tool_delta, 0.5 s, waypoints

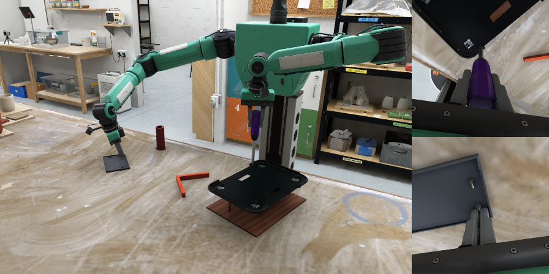R -371 633 1341, 25 97 7, -30 0 95, 2. L 179 402 1109, 0 100 5, -99 0 11, 29. Base. Camera 650, 0 38 92, 100 -1 0

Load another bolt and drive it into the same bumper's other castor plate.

R501500501500500500502 L501501500500501500471 B500500500
